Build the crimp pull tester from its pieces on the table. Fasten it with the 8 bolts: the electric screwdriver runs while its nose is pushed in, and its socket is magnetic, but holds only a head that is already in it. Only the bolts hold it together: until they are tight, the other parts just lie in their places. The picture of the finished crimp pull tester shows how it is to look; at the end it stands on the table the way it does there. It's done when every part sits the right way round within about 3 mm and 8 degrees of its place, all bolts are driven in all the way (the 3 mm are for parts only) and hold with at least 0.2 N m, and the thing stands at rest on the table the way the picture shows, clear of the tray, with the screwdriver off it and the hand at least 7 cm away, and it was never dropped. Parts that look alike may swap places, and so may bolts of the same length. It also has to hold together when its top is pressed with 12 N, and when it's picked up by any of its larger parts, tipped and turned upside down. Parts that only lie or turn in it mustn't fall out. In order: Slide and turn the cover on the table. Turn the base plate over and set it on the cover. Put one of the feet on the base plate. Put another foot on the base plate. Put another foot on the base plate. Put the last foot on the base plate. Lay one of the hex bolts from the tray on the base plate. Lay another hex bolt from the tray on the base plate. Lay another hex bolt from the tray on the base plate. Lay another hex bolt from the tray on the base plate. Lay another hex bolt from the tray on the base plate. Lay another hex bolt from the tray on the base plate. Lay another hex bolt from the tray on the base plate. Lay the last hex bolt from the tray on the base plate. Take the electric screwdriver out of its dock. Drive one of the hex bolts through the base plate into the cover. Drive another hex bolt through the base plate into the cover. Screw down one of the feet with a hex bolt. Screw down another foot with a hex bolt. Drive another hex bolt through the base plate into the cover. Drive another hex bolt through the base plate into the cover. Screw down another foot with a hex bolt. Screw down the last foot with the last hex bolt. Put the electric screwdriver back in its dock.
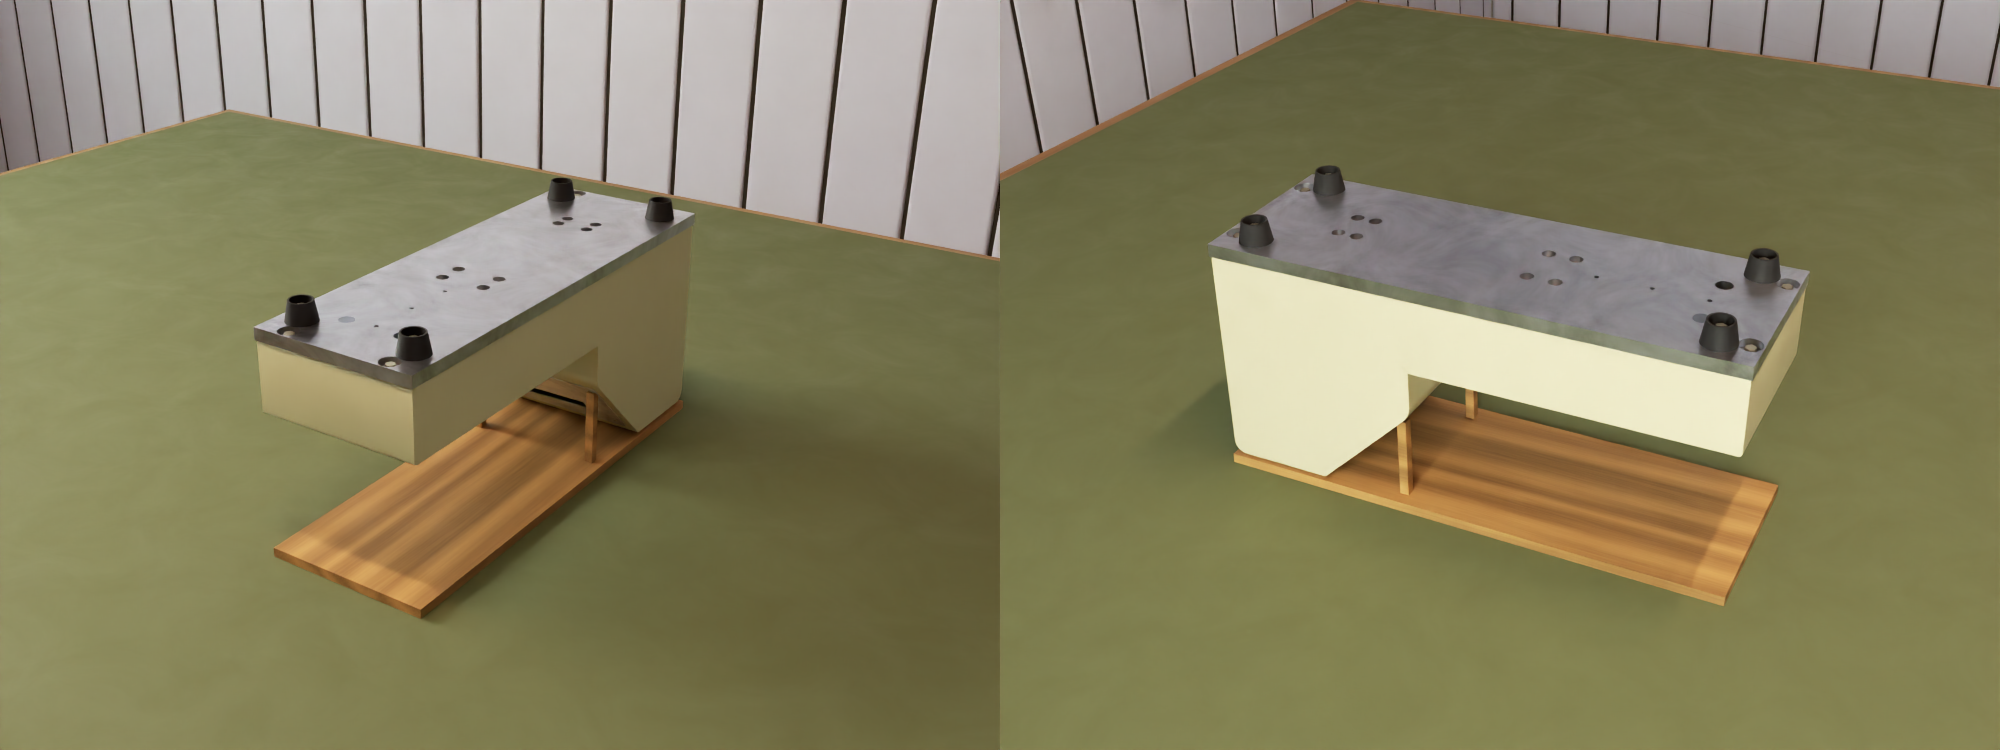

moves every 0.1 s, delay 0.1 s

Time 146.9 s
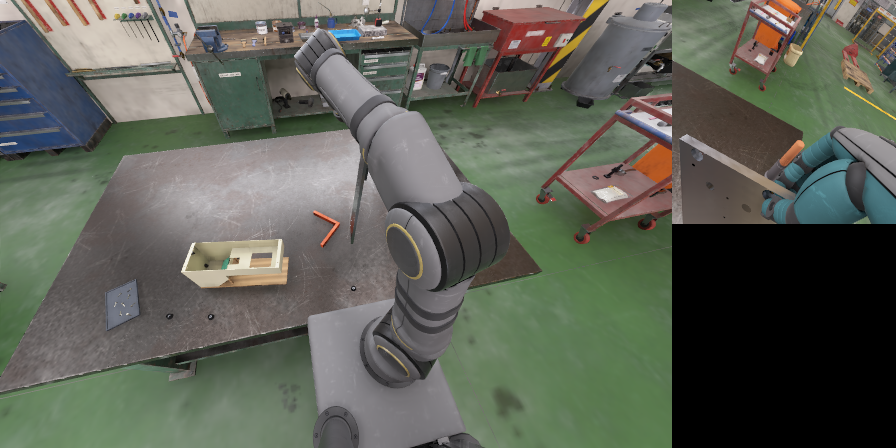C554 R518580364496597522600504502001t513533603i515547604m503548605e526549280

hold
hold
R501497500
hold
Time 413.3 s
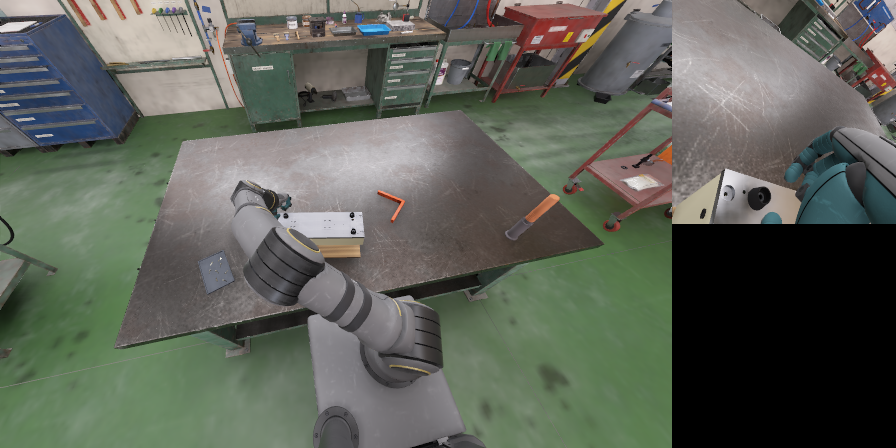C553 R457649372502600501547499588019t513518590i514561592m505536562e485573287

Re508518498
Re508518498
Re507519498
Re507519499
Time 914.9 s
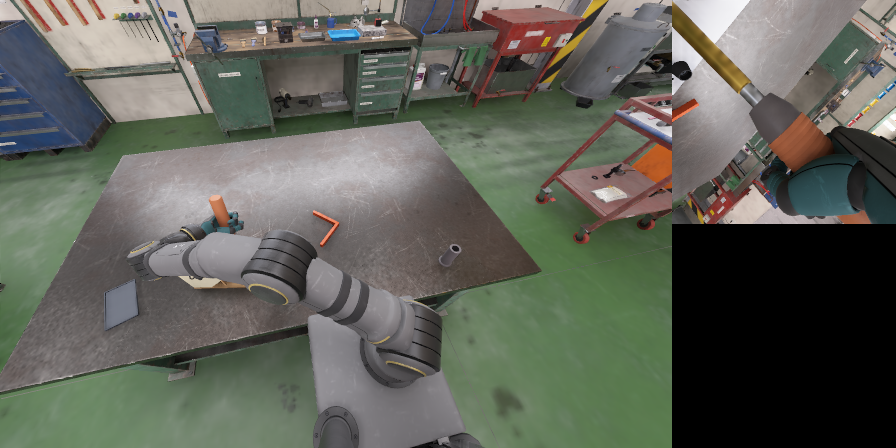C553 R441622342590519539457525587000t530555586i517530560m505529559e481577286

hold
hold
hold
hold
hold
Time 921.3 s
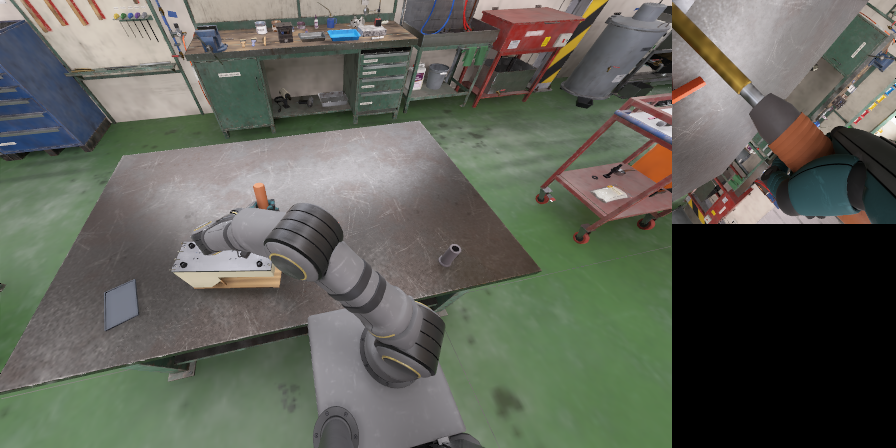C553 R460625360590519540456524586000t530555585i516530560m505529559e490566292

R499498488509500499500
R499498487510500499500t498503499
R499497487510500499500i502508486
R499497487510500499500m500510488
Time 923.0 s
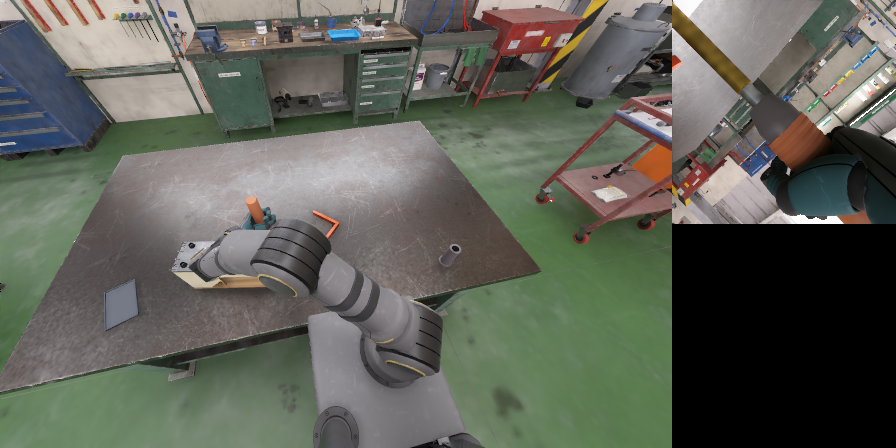C553 R459624351590507544456506590000t530555585i517530560m504529559e486568287

Rm500510488
R501499500
Ri502508485m501510488
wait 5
Ri501508486
R501500501
hold
R501501501
hold
R501502500
hold
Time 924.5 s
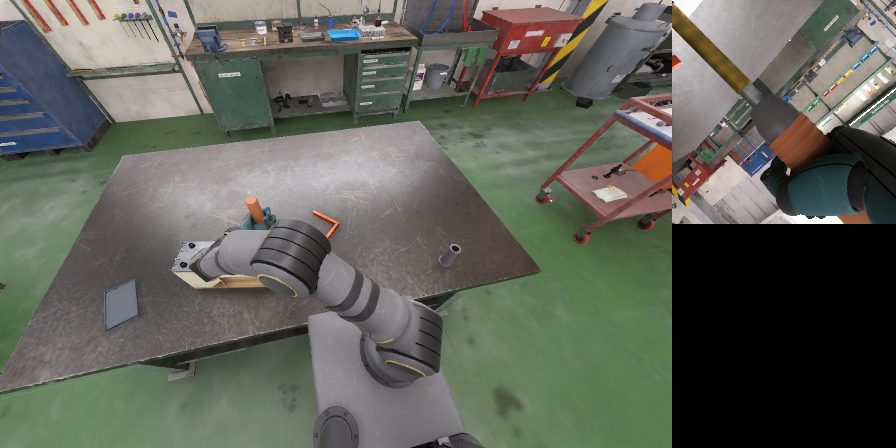C553 R459624351590507544456506590000t530555586i516530560m505529559e486568287

Rm500510488
hold
R501501501
hold
R501502501t498504498
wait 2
R501501501500500499500
hold
Ri502508486
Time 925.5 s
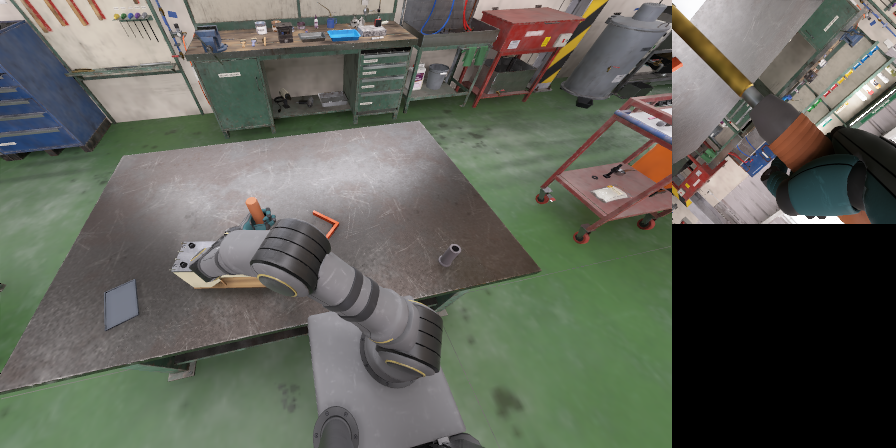C553 R459624351590507544456506590000t530555586i516530560m505529559e486568287

R501502500
hold
hold
hold
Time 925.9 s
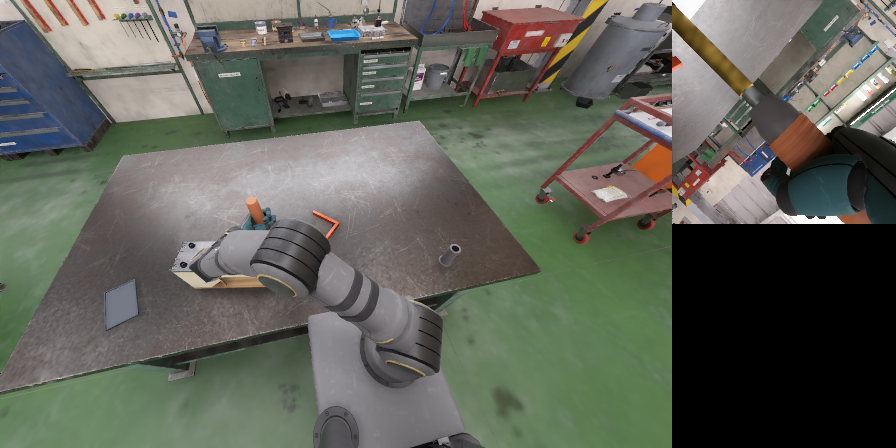C553 R459624351590507544456506590000t530555586i516530560m505529559e486568287

hold
hold
hold
R501502501
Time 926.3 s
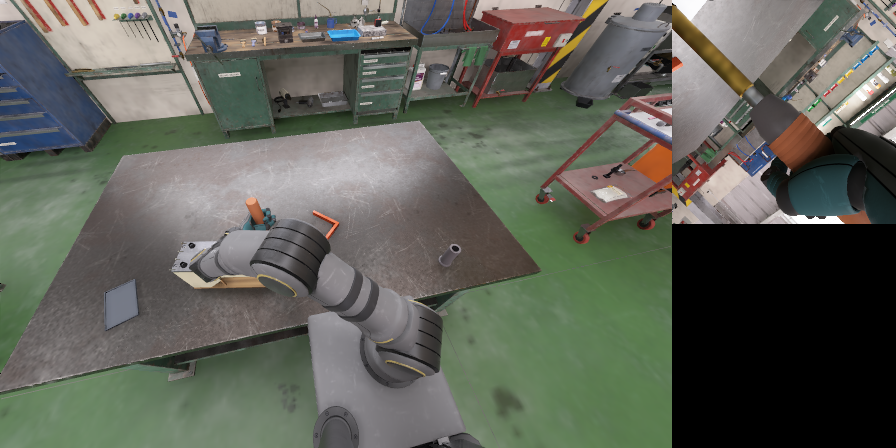C553 R459624351590507544456506590000t530555586i516530560m505529559e486568287

hold
hold
hold
hold
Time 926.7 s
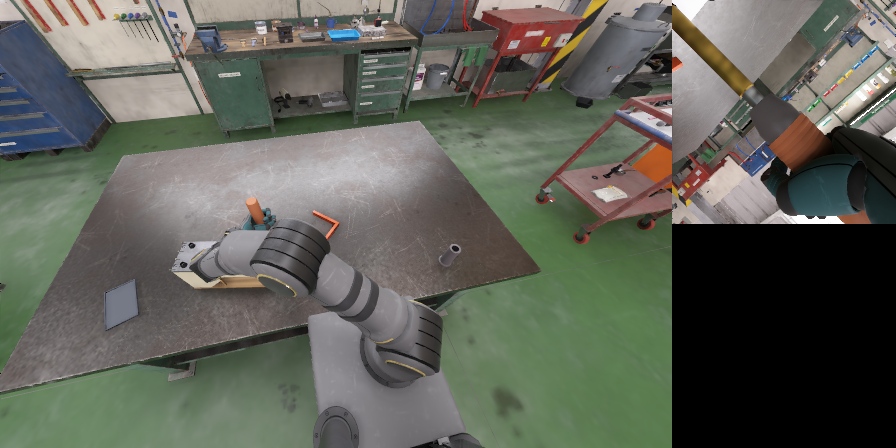C553 R459625351590507544456506590000t530555586i516530560m505529559e485568287

hold
hold
hold
R501502501
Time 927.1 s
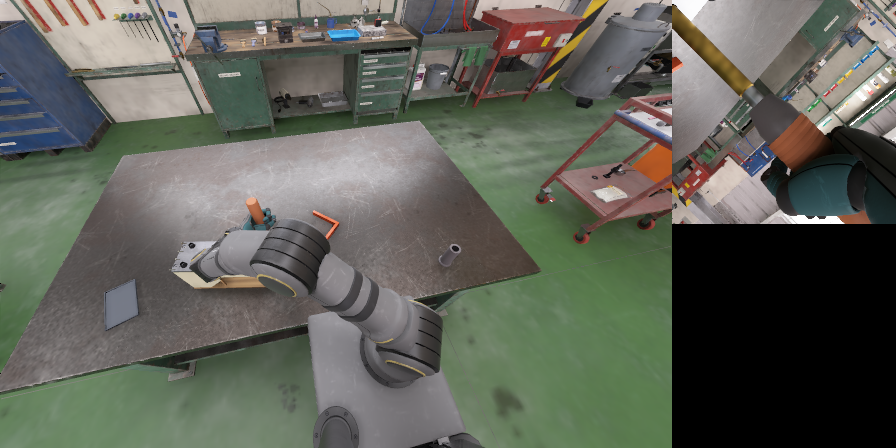C553 R459625351590507544456506590000t530555586i516530560m505529559e486568287

hold
hold
hold
R501502500m499510488
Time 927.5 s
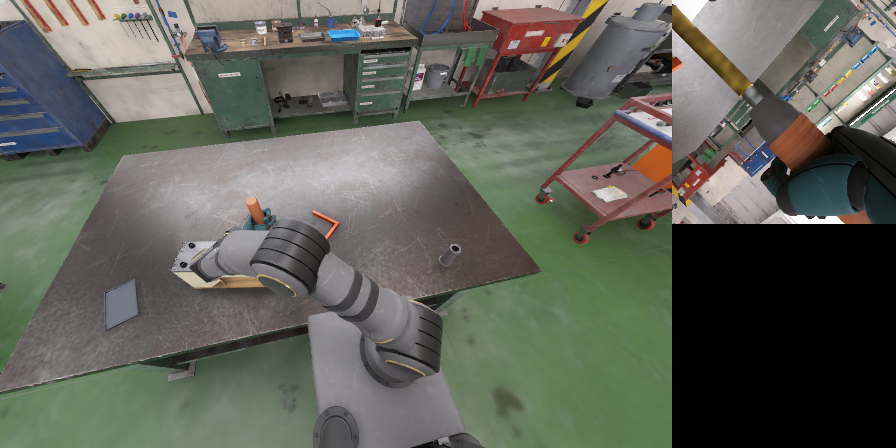C553 R459625351590507544456506590000t530555586i516530560m505529559e485568288

hold
hold
hold
hold
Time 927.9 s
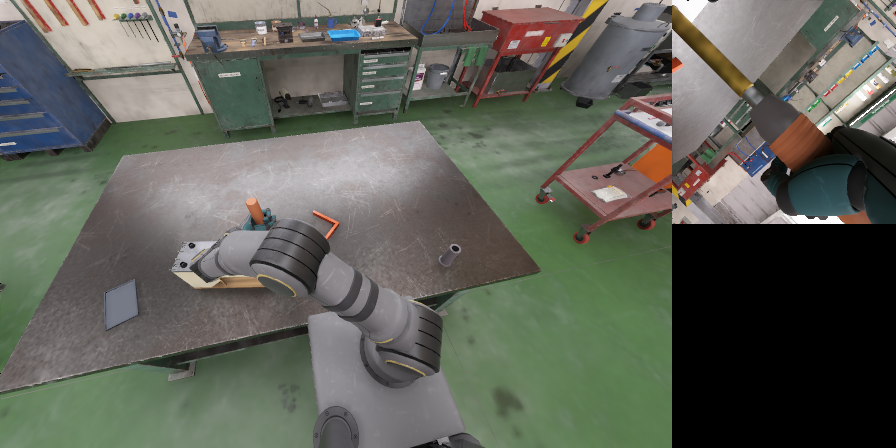C553 R459625351590507544456506590000t530555586i516530560m504529559e485569287

R501502501m501510488
hold
hold
hold
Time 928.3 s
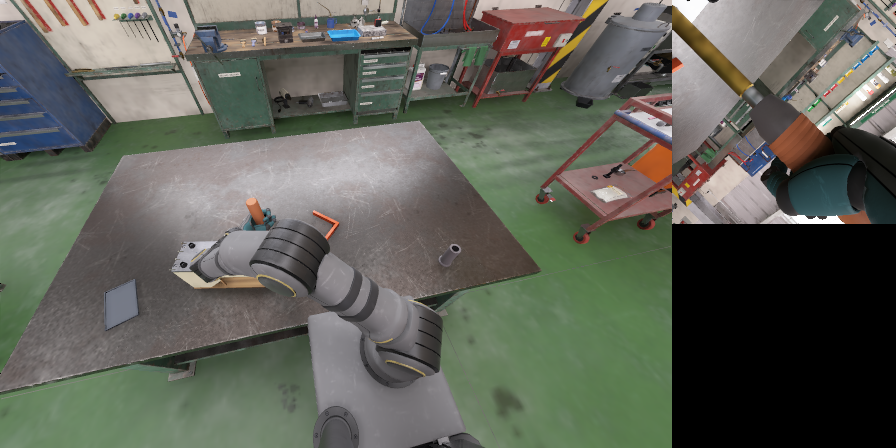C553 R459625351590507544456506590000t530555586i516530560m504529559e485569288

hold
Rt499504497
R501502500
hold
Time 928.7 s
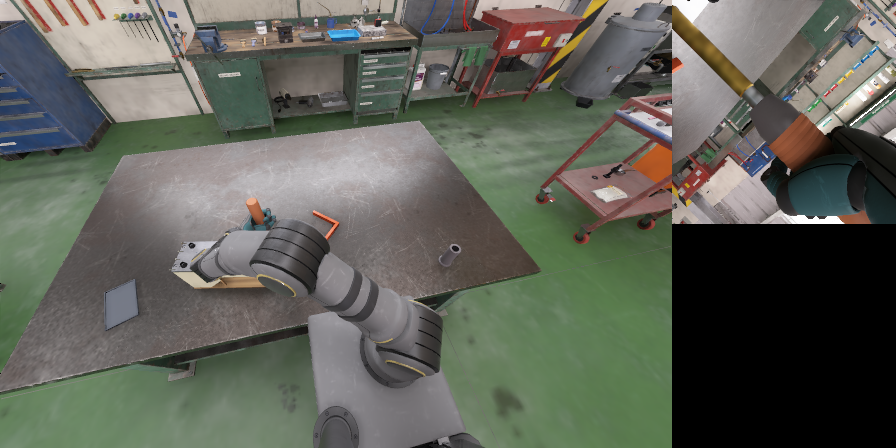C553 R459625351590507544456506590000t530555585i516530560m505529559e485569288

hold
hold
hold
R501502501t498503498
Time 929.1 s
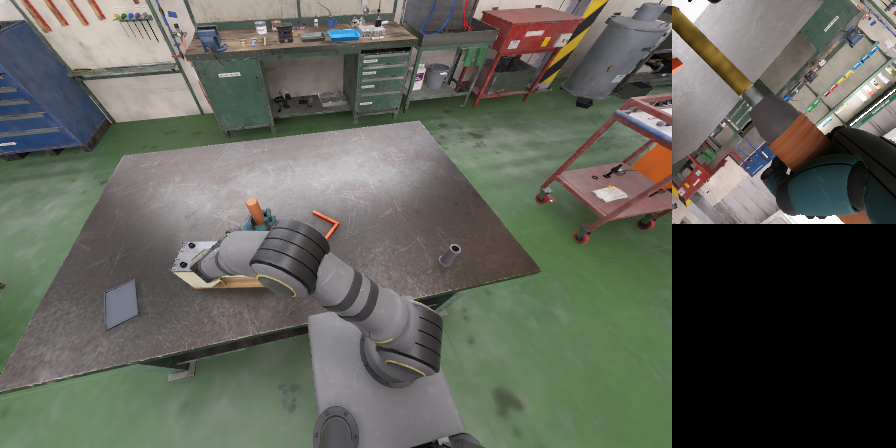C553 R459625351590507544456506590000t530555585i517530560m505529559e485569288

hold
hold
hold
R501502500
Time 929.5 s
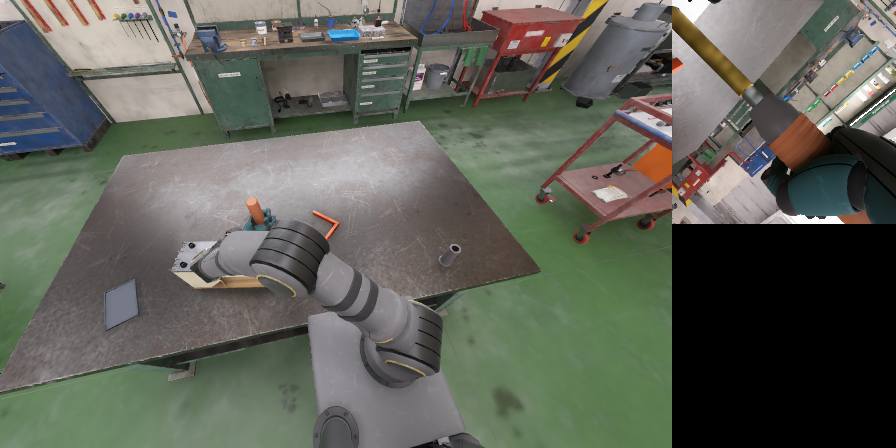C553 R459625351590507544456506590000t530555585i517530560m505529559e485569288

Rt498503499
hold
hold
hold
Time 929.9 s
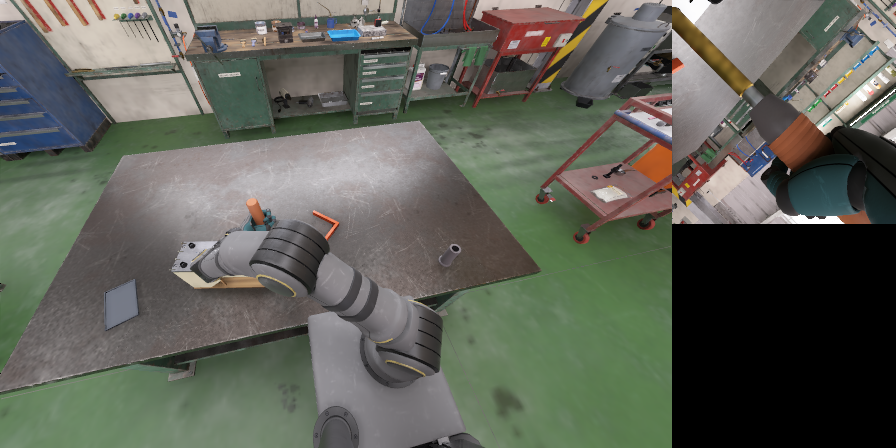C553 R459625351590507544456506590000t530555585i517530560m505529559e485569288

hold
hold
hold
hold
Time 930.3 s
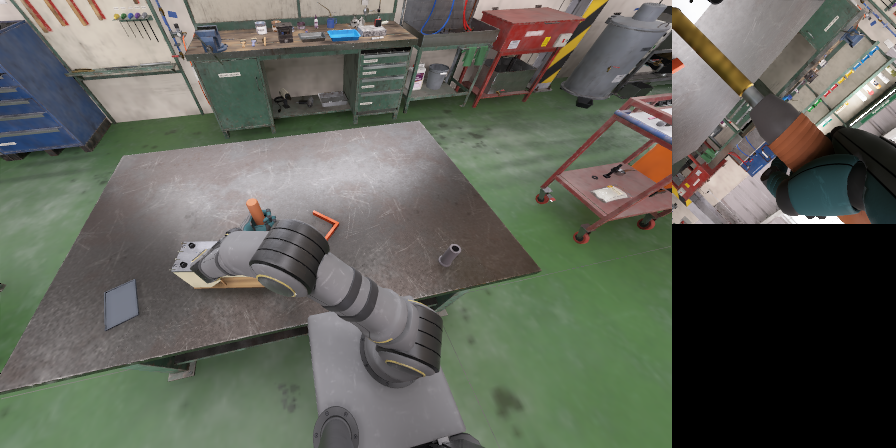C553 R459625351590507544456506590000t530555586i517530560m505529559e485569288

hold
hold
R501502501
hold
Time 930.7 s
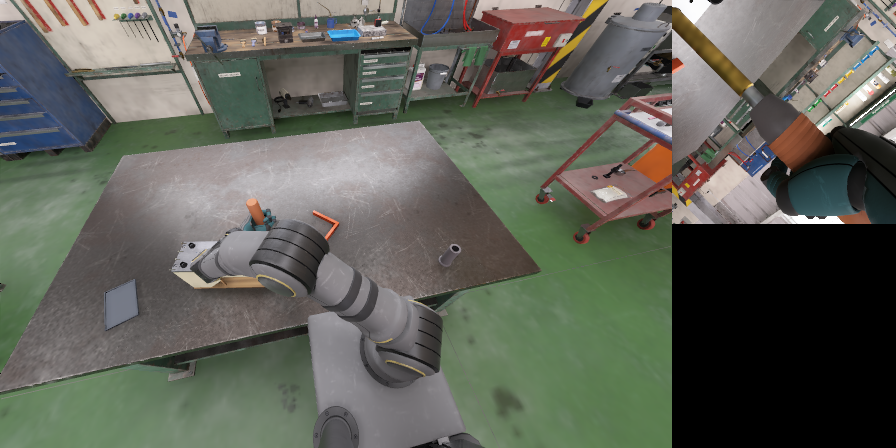C553 R459625351590507543456506590000t530555586i517530560m505529559e485569288

hold
hold
hold
hold
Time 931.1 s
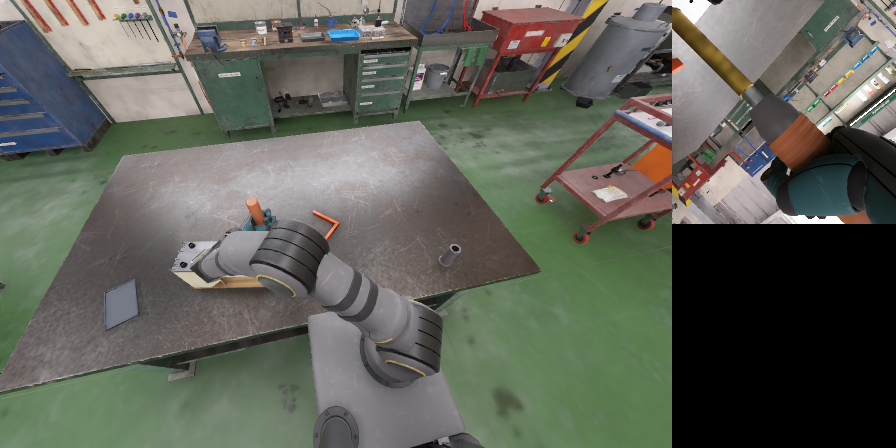C553 R459626351590507544456506590000t530555586i517530560m505529559e485569288

hold
hold
Rm500510487
Rt499504498
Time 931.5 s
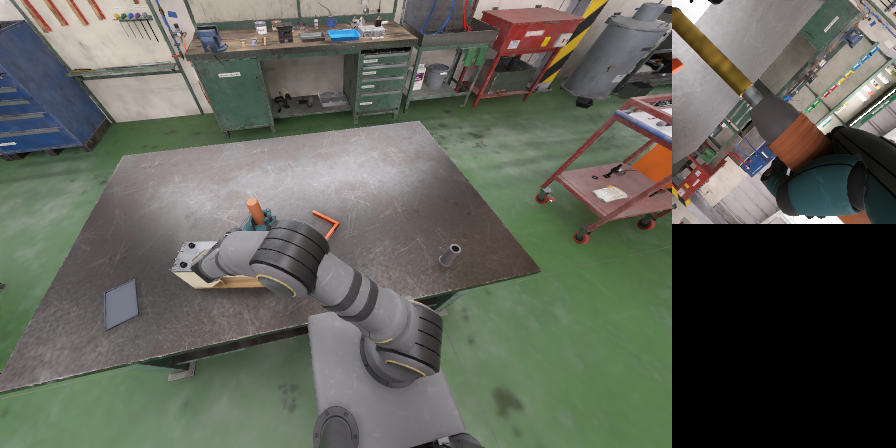C553 R459626351590507544456506589000t530555586i517530560m505529559e485569288

hold
hold
hold
Re497502496
hold
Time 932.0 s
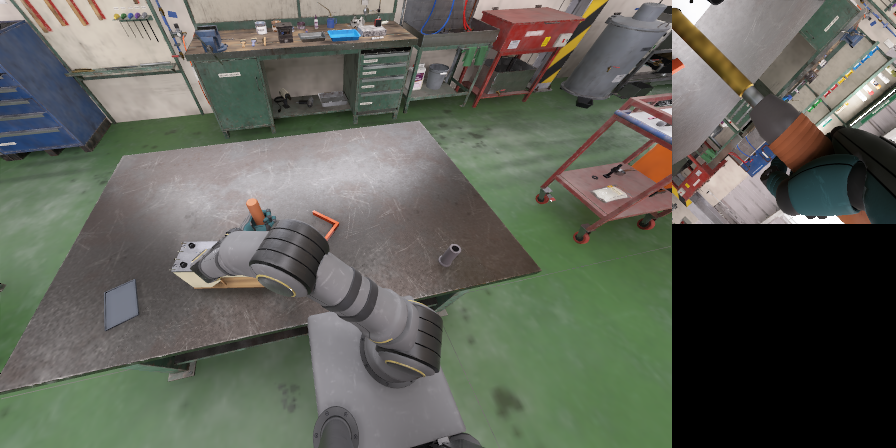C553 R459626351590507544456506590000t530555586i517530560m504529559e485569288

R501497501
R501493501
R502486501
R501481501
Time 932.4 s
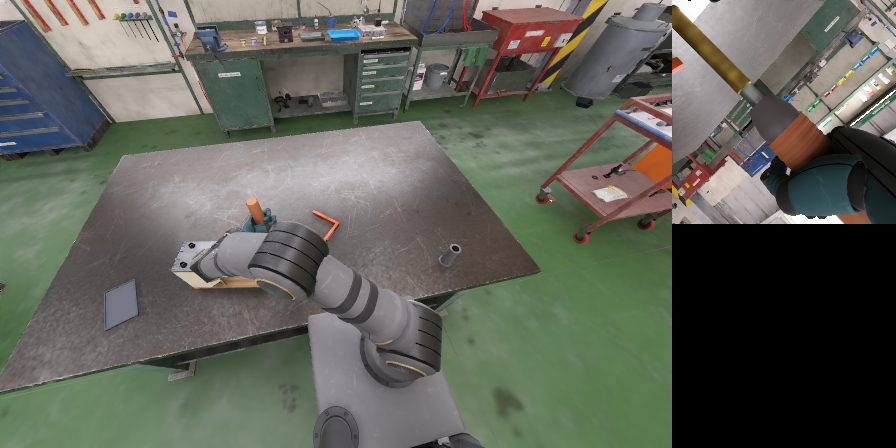C553 R459625351590506544456506590000t530555586i517530560m505529559e485569286

R501479500
R501482500
R501487500
hold
